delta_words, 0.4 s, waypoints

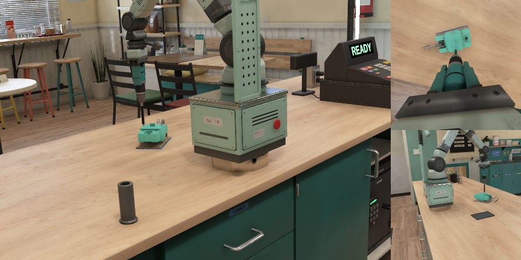R -227 305 1913, 0 100 1, -24 1 -97, 37. Camera 552, -1 26 97, 100 5 0

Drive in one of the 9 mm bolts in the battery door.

R left 1 down 2 close 10
